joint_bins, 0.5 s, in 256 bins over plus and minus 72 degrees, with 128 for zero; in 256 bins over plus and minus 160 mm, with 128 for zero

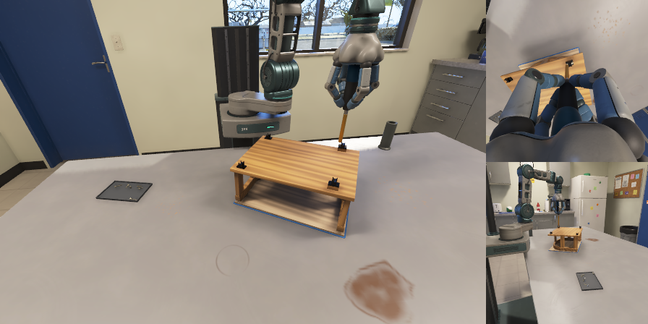R joints -48 29 0 103 -1 78 24, 477 229 280, 0 0 -100, 100 -9 0, 19, tips 0 -19 155, 19 0 155, 0 19 155, -19 0 155. Torso joints 556. Base. Camera 1024 -125 448, -86 10 -51, 14 99 -4

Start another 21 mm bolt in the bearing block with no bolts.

128 128 128 126 128 130 128 6 128 128 128 128 128 128 128 128 128 128 128 128 128 128 128 128
